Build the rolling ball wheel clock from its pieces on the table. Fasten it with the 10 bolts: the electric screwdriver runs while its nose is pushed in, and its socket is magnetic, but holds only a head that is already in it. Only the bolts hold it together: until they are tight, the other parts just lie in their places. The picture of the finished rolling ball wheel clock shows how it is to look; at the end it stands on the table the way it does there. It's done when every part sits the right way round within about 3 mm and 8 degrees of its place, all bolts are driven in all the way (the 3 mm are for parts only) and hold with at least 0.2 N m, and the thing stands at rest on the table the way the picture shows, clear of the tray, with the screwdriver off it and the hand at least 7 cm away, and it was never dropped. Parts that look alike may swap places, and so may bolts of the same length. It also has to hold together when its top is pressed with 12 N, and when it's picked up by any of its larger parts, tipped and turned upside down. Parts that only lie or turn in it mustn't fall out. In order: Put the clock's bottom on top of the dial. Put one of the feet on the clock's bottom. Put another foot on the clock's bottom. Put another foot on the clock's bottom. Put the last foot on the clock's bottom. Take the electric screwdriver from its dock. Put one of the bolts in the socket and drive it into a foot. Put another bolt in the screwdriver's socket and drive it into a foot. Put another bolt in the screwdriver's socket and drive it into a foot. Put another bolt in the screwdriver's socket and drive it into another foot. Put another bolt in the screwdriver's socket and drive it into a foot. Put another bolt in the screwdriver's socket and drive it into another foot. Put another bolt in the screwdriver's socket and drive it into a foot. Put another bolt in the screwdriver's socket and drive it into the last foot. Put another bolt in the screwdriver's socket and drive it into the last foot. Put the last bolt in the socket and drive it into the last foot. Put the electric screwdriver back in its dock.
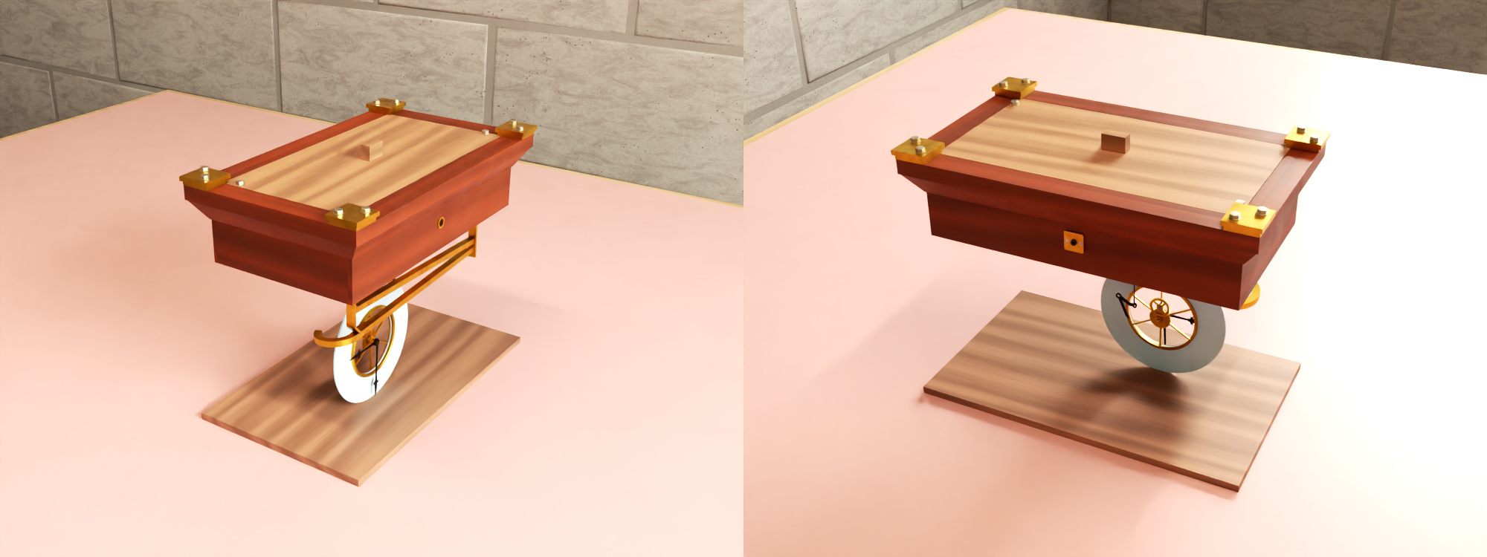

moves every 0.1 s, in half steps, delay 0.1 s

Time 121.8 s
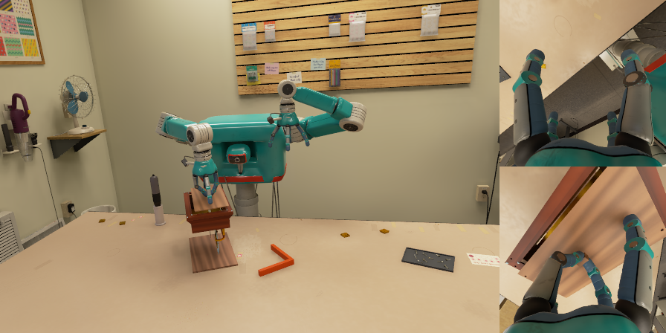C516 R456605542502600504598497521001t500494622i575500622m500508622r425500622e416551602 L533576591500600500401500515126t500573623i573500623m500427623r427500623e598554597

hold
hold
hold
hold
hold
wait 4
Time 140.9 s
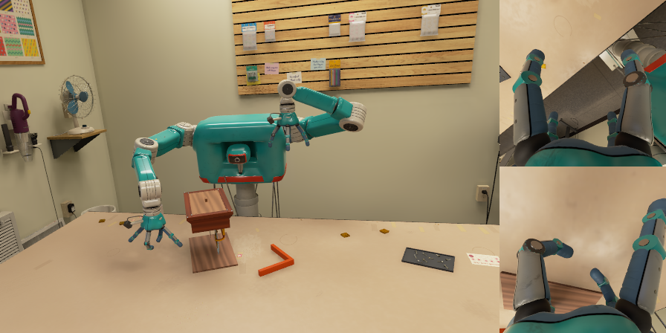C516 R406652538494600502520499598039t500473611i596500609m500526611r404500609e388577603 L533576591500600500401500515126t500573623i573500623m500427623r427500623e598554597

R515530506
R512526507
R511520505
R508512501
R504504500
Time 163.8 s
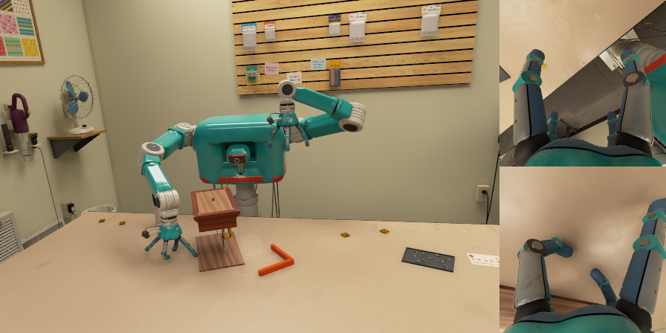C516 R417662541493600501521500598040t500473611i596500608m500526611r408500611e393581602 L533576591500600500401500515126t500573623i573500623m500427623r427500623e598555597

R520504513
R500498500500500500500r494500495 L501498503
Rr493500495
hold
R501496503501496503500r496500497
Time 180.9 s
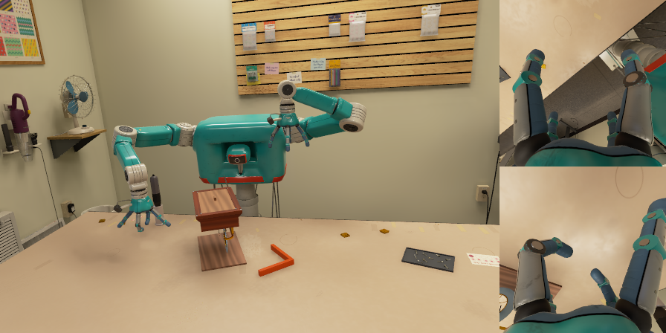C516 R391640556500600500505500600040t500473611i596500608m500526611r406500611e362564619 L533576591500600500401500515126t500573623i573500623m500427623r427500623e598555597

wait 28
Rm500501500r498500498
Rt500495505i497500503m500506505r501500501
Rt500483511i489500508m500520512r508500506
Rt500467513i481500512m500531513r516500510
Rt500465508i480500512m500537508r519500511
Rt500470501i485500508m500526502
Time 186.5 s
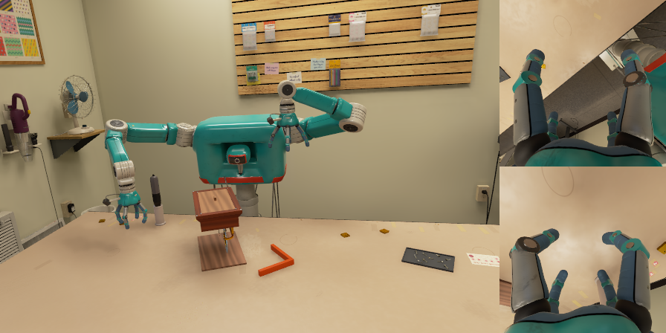C516 R369642582500600500507500600077t500451623i541500623m500541623r458500624e344559645 L533577591500600500401500515126t500573623i573500623m500427623r427500623e598555597

R436502570t500509500i488500500m500488500r512500500
R434498569500502500500t500510500i488500500m500488500r513500500
R437496568t500512500i494500500m500494500r506500500
R438500571t500512500i495500500m500495500r506500500
R438502571t500507499i498500499m500498499r503500499
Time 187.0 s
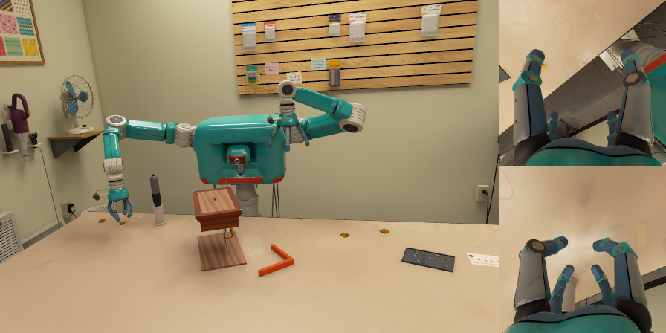C516 R351643601500600500508500600048t500467624i528500623m500528624r471500624e339557666 L533576591500600500401500515126t500573623i573500623m500427623r427500623e598555597

R438504571500502500500t500506498i488500496m500488496r513500496
R437502573t500512495i479500491m500479491r522500491
R437500573t500515494i475500488m500475488r525500488
R438502571i484500492m500484492r516500492
R441502570500502500500t500495504i515500507m500515507r484500507
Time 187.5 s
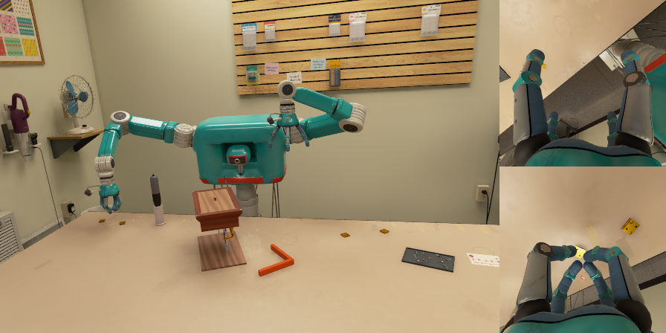C516 R333644621500600499509501600011t500483618i507500614m500508615r494500615e339555684 L533576591500600500401500515126t500573623i573500623m500427623r427500623e598555597

R444506567m500518508r481500508
R449512561
R460516546
R473518532
R484518517
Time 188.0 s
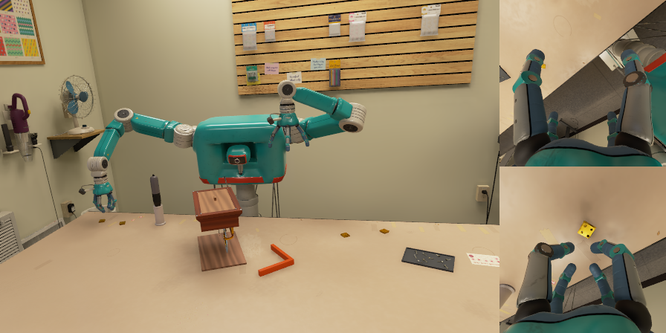C516 R321648635500600499510501600037t500474623i525500623m500525623r475500623e340553692 L533576591500600500401500515126t500573623i573500623m500427623r427500623e598555597

R495514507i501500500
R500508500
hold
hold
hold
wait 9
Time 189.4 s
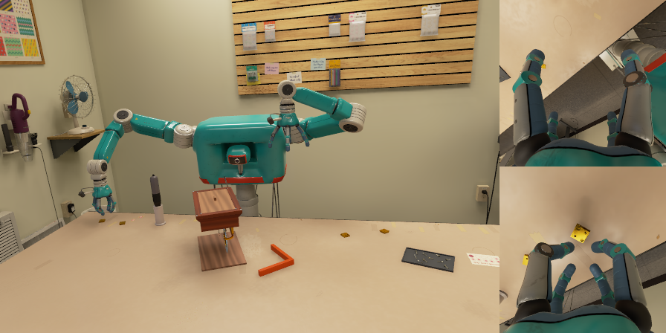C516 R320651636500600500510500600037t500474623i526500623m500525623r475500623e340554690 L533576591500600500401500515126t500573623i573500623m500427623r427500623e598555597

hold
hold
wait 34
Rt500503500i497500500m500498501r502500501
R495502496500490500500t500504499i494500498m500496499r504500499
R490508489500478500500t500504499i494500498m500495499r505500499
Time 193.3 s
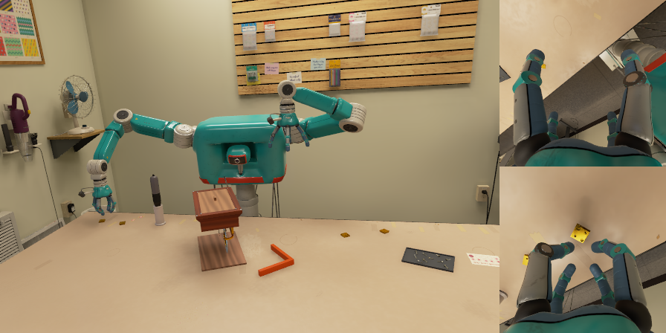C516 R320651635500600500509500600036t500476623i525500623m500525623r475500623e340554690 L533576591500600500401500515126t500573623i573500623m500427623r427500623e598555597

R485516480500466500500t500504499i494500498m500494498r505500498
R482520477500462500500t500500501i501500501m500500501r500500501
R487522485500474500500t500499501m500502501r498500501
R493522495500488500500
R497516501t500499500
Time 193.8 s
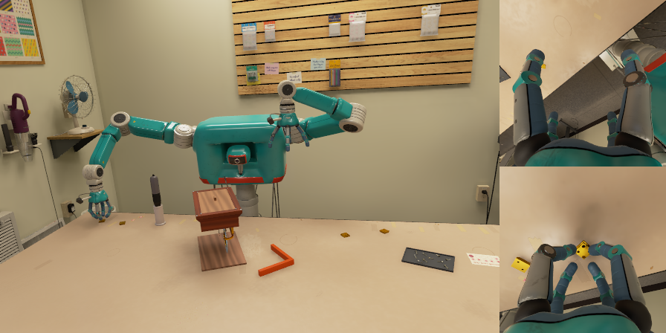C516 R316657631500600500482500598030t500478623i522500623m500522623r478500623e338558682 L533576591500600500401500515126t500573623i573500623m500427623r427500623e598555597

R501508503e499498488
R501502503
R500498500t500505500i496500500m500496500r504500500
Rt500512500i489500500m500488500r511500500
Ri489500500r512500500
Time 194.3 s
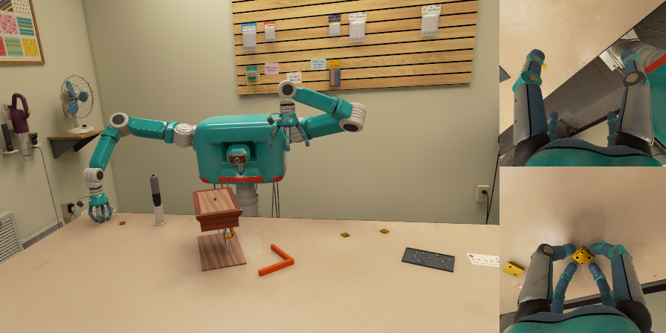C516 R316659631500600500482500598029t500480623i521500623m500522623r479500623e338557681 L533576591500600500401500515126t500573623i573500623m500427623r427500623e598555597

Rt500503498i494500498m500494498r505500498
Rt500503497i494500497m500492496r505500497
hold
R501498498t500503499i495500498m500494498
Rm500494498
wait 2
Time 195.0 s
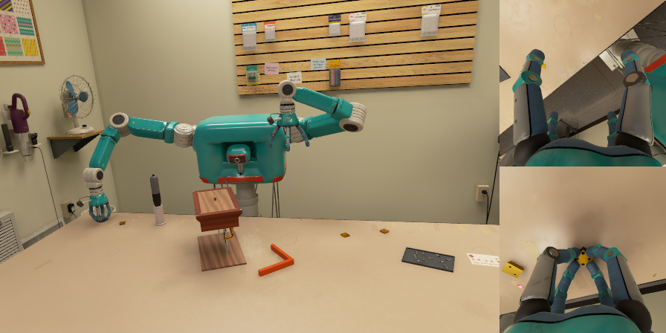C516 R316659631500600500482500598018t500486623i516500623m500517624r484500623e338557681 L533576591500600500401500515126t500573623i573500623m500427623r427500623e598555597

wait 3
Rt500504498i492500496m500491496r507500497
R500496500t500509496i485500492m500483492r515500493
R500494500t500514492i478500487m500477486r521500488
R500494500t500509496i486500493m500484492r514500493
R500496500t500504498i490500495m500490495r510500495
R502494501i489500494m500489494r511500494
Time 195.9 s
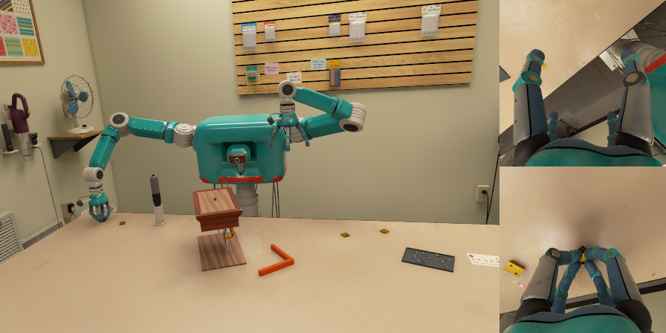C516 R316658631500600500482500598009t500490621i512500622m500513622r487500622e338557681 L533576591500600500401500515126t500573623i573500623m500427623r427500623e598555597

R502490501t500505497i488500494m500488494r512500494
R499486502t500506496i487500492m500486492r514500492
R499486502t500507496i485500492m500485492r515500492
Rt500508495i484500491m500484491r516500491
Rt500509495i483500490m500483490r517500490
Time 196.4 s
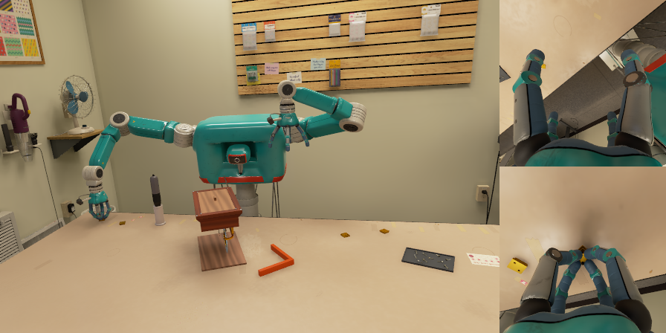C516 R316657631500600500482500598009t500490621i512500622m500513622r487500622e338557682 L533576591500600500401500515126t500573623i573500623m500427623r427500623e598555597

Rt500510494i482500489m500482489r518500489
Ri481500488m500481488r519500488
Rt500511493i480500487m500479487r521500487
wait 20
R500494500
R500488500
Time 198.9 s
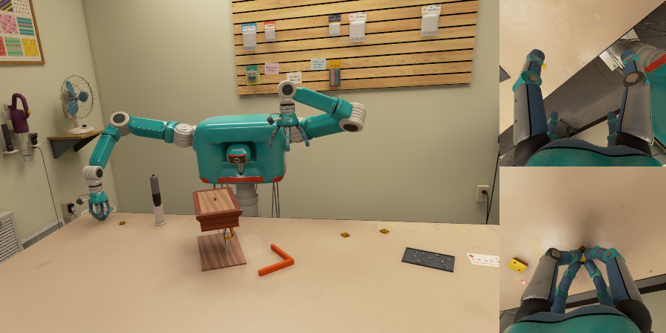C516 R316657631500600500482500598009t500490621i512500622m500513622r487500622e338557682 L533576591500600500401500515126t500573623i573500623m500427623r427500623e598555597

R499478502
R497464501
R497448501500500496500
R499434502499500493500
R500424504498500490500
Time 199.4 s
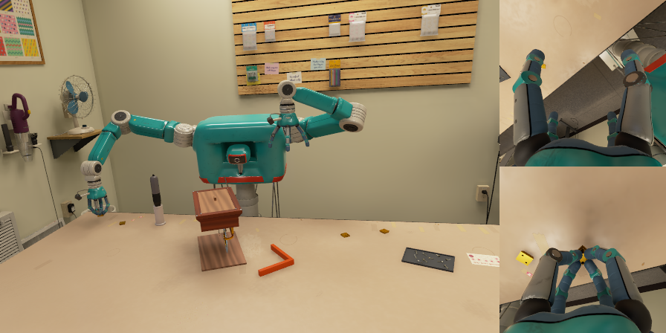C516 R316647631502600500482501598009t500490621i512500622m500513622r487500622e339554688 L533576591500600500401500515126t500573623i573500623m500427623r427500623e598555597

R501416503498500486500
R497410501498500484500
R498408499498500484500
R500406500497500483500 L500494500
R500408500497500483500 L499490502e502492505
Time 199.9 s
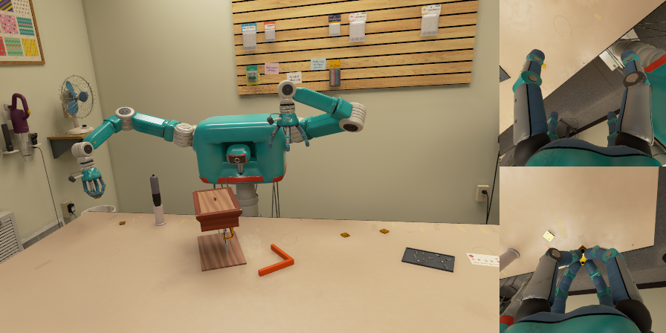C516 R316624631516599497482505598009t500490621i512500622m500513622r487500622e341551694 L533576591500600500401500515126t500573623i573500623m500427623r427500623e598555597

R497408501498500484500 L497486501500500504500t500493500i493500500m500507500r507500500
R497410501498500484500 L495486498500502509500t500488500i488500500m500512500r512500500e509488510
R501412498498500484500 L490488493501504513500t500488500i488500500m500512500r512500500e514488513
R505418498498500484500 L484496491503504519500t500491500i489500500m500511500r511500500e515492515
R515428496497500483500 L479502488504504521500t500494500i489500500m500511500r511500500
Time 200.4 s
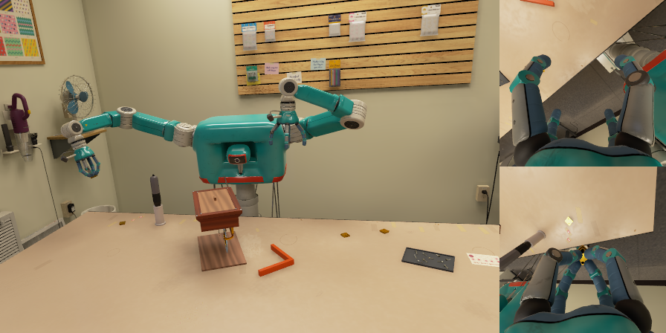C516 R316600631531595495483510598009t500490621i512500622m500512622r487500622e341551693 L531574590492600500402492517108t500561623i561500623m500439623r439500623e601552600

R530444487497500483500 L478504486502504525500t500495500i489500500m500511500r511500500e516512509
R545460478498500484500 L478508486503504528500t500495500i489500500m500511500r511500500
R562476468498498484500 L477510488503504528500t500494500i489500500m500511500r511500500
R572492462498500484500 L477510488502504525500t500493500i489500500m500511500r511500500
R576498461498500484500 L475508487502504525500t500492500i488500500m500512500r512500500
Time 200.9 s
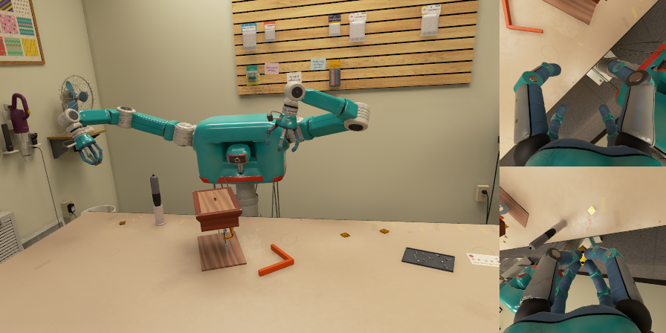C516 R329589625545589493485515598009t500490621i512500622m500512622r487500622e341550690 L524577586468595504407468520084t500552624i546500624m500454624r454500624e604557602

R580500463497500483500 L475506487502506525500t500491500i488500500m500512500r512500500
R582500462497500483500 L475508487501506527500t500491500i488500500m500512500r512500500
R581498461497500483500 L476510485501504527500t500490500i488500500m500512500r512500500
R581496461497500483500 L478510486501504527500t500488500i494500500m500506500r506500500
R581494461497502483500 L479508488501504527500t500487500i495500500m500505500r505500500
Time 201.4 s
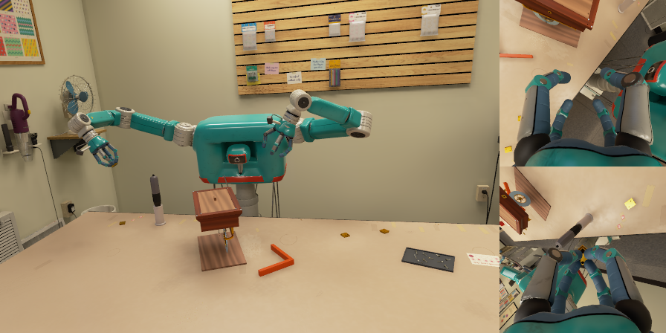C516 R351589614558581491487520597009t500490621i512500622m500512622r487500622e340550688 L517580581446584507419446523055t500539624i529500624m500471624r471500624e607565602

R578494462497500483500 L478508490501504527500t500497499i495500499m500505499r505500499
R575496463498500484500 L479508488499504526500t500492497i485500495m500515495r515500495
R578494462498500484500 L478508486499502526500t500486494i477500489m500523489r523500489
R579492460497500483500 L476508485501502527500t500485495e502530501
R581492459497500483500e500498465 L476508485501504527500t500501502i510500503m500490503r490500503
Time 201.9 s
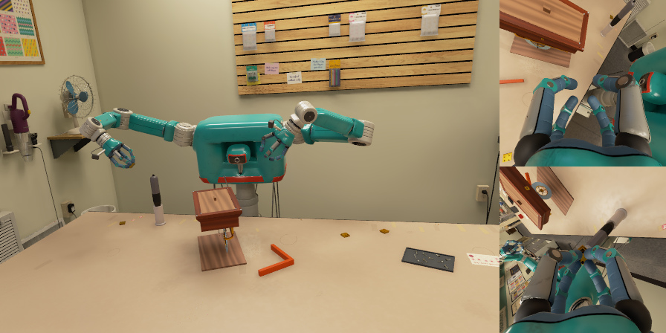C516 R373588603570571490491523597009t500490621i512500622m500512622r487500622e339551680 L510583578427568510436428526020t500522620i512500618m500488618r488500618e608574603

R581492459497500483500 L476508485499504526500t500506504
R582492462496502485500 L475508487499502526500i517500507r483500507
R582500464498502486500 L474510489499502526500m500492503
R579500460497500483500 L475504487499502526500
R580502459497500483500 L475500487499502526500
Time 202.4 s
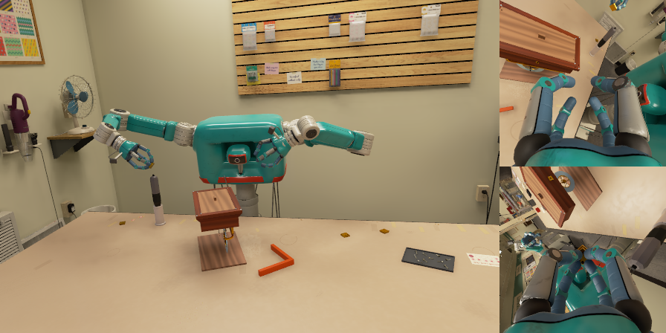C516 R396588592580559488495526596009t500490621i512500622m500512622r487500622e340551668 L503585573413548512456414528037t500525623i525500623m500475623r475500623e607586602

R582500462497500483500 L475500487499502526500
R583498465497500483500 L478500486499502526500
R580496463497500483500 L476500485499502526500
R577494460497502483500 L474502484499502526500
R574486461498502486500e519506443 L473502486499500526500
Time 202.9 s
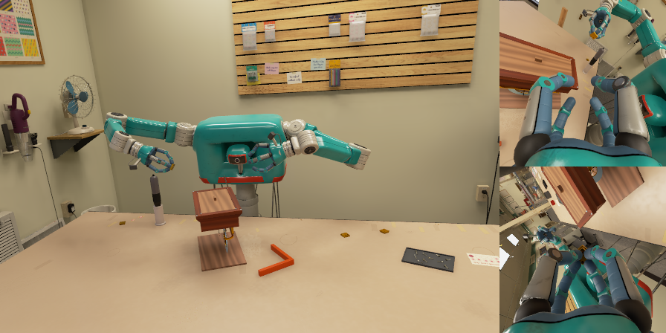C516 R419588581588545487499529596009t500490621i512500622m500512622r487500622e343554652 L496586569404525514479406529038t500525623i525500623m500475623r475500623e601600601

R573478464498500486500 L474502489499500528500
R570468465497500483500 L478502490499500528500
R568462465497500483500 L480508491499500526500
R573460464497500483500 L484514497499500526500
R576462466497502483500 L487518501498500523500
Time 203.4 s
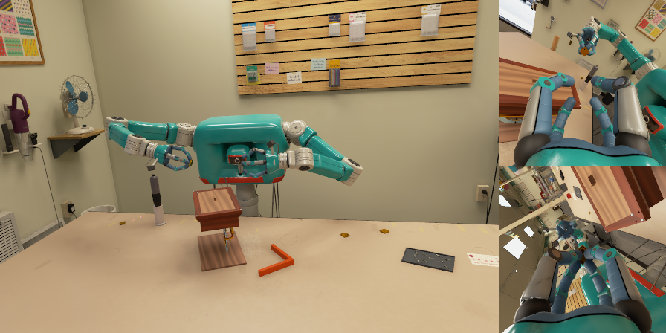C516 R440581571594531486503531595009t500490621i512500622m500512622r487500622e350556636 L489588565401500514504405530038t500525623i525500623m500475623r475500623e592616603

R575470468498502484500e535510445 L482514505498500519500
R574478471498500484500 L469506510501500513500
R568486480498500486500 L456498511500500509500
R556494487496502489500 L449494510
R539498495497500492500 L449490510
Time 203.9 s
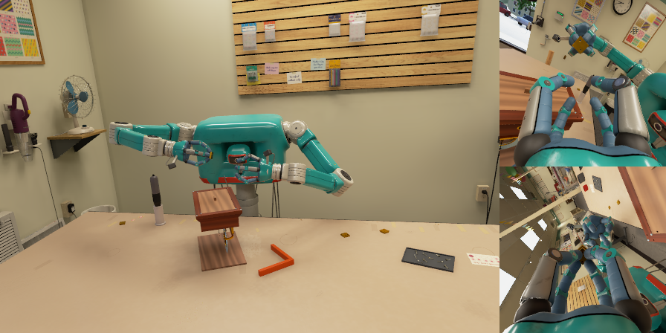C516 R460575563597517486508532594009t500490621i512500622m500512622r487500622e359561623 L481590567402486514517406530038t500525623i525500623m500475623r475500623e583624603

R524498500500500496500 L456490511
R510498502 L469492506
R503496503 L483492503
R501496503498500499500
L498498504
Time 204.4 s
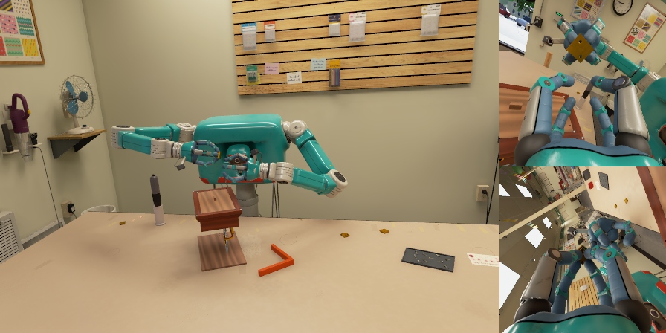C516 R464575562598514485510532594009t500490621i512500622m500512622r487500622e361563621 L472589568402486514517406530038t500525623i525500623m500475623r475500623e578623600

hold
hold
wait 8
L500494500m500501500
L502486496t500496499i495500499m500506498r505500499
L502476490t500493498i490500497m500511496r510500497
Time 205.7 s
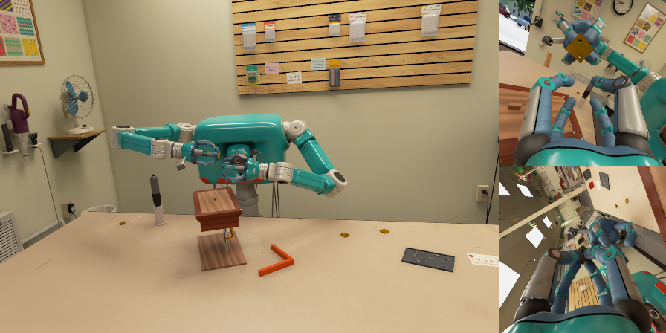C516 R464575562598514485510533594009t500490621i512500622m500512622r487500622e361563621 L472589568402487514517406530037t500525623i525500623m500475623r475500623e578622600

L504464482t500491497i487500495m500513495r513500495
L503456477497500501500t500502501i502500501m500497501r498500501
L502454477
L498460479
L494472489
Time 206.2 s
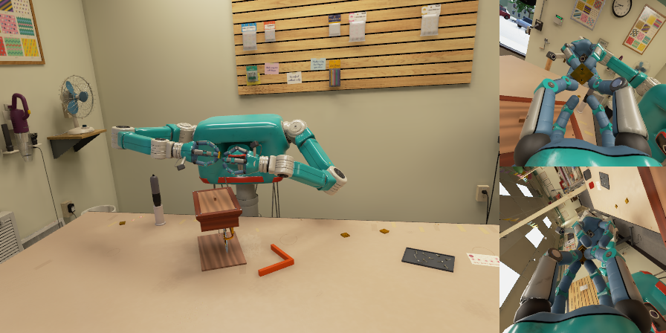C516 R464575562598514485510533594009t500490621i512500622m500512622r487500622e361563621 L472579562402486515518407532031t500523623i521500622m500479622r479500622e576616594

L488484497m500498501
L487492501
L489496504
hold
hold
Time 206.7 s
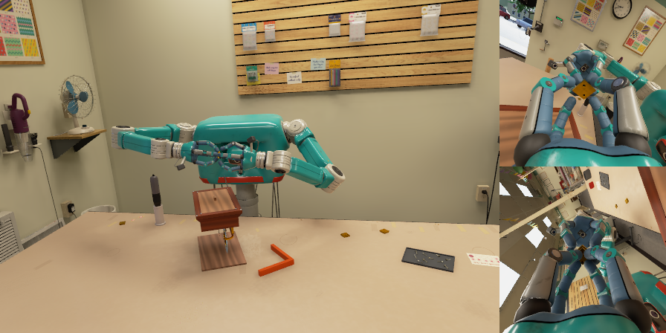C516 R464575562598514485510533594009t500490621i512500622m500512622r487500622e361563621 L470576561402486515518407531035t500524623i524500623m500476623r476500623e574615593

hold
L499498502t500492500i492500500m500509500r508500500
L497498501t500488500i489500500m500512500r511500500
Lt500488500i488500500m500513500r512500500
Lt500499498i498500498m500502498r502500498
Lt500494494i491500493m500509493r510500493
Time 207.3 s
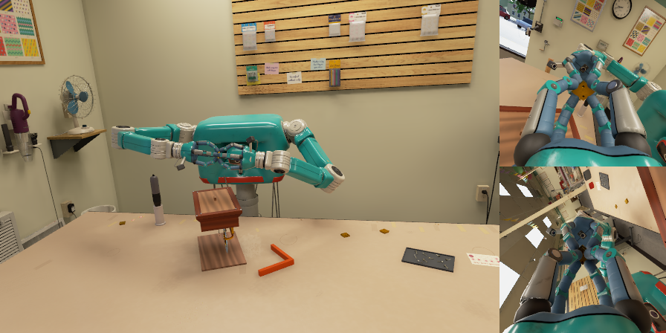C516 R464575562598514485510533594009t500490621i512500622m500512622r487500622e360563621 L470576561402486515518407532022t500518625i517500624m500483625r482500625e574615593

Lt500487490i482500487m500518487r519500487
L499496502t500485491i481500488m500519488r521500487
L497496503t500488494i487500493m500512493r517500491
Li484500492m500515492r517500491
Lt500489495i483500490m500516491r518500490
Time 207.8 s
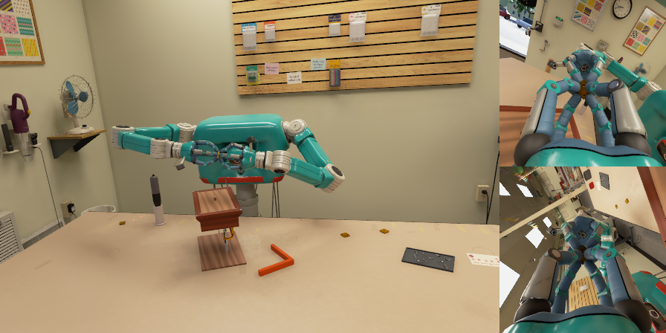C516 R464575562598514485510533594009t500490621i512500622m500512622r487500622e360563621 L469576561402486515518407531013t500514620i514500621m500487620r485500621e574615593

Li482500489m500517490
Lt500489494i482500489
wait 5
Rt500510494i482500488m500482488r518500488
R503498503t500501498i493500495m500493495r508500495
R500498504t500490501i507500500m500507500r493500500
R498496504t500485502i513500501m500513501r487500501
R497496503t500483503i515500502m500516502r485500502
R494494504t500490502i511500502m500511502r490500502 Lr518500489
